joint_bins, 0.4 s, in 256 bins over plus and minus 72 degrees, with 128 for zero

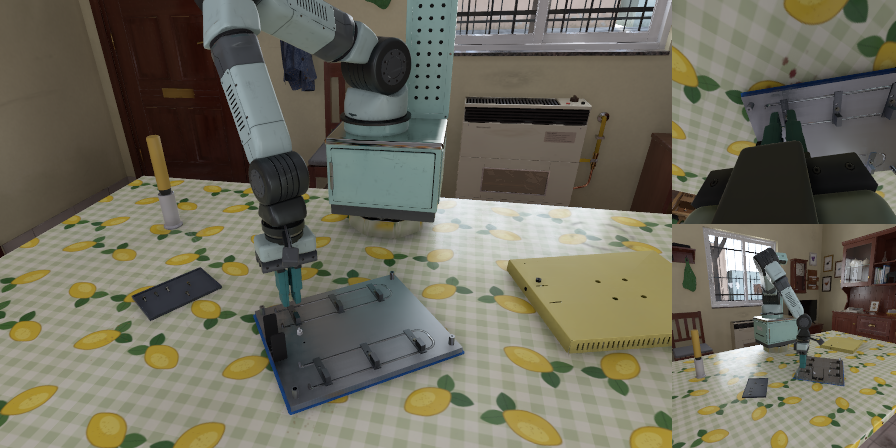R joints 38 59 35 115 108 -31 12, 417 -106 810, 1 0 -100, -62 79 -1, 11. Camera 1001 154 1282, -85 -25 -46, -26 96 -4

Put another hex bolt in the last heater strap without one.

131 117 124 136 96 137 110 74
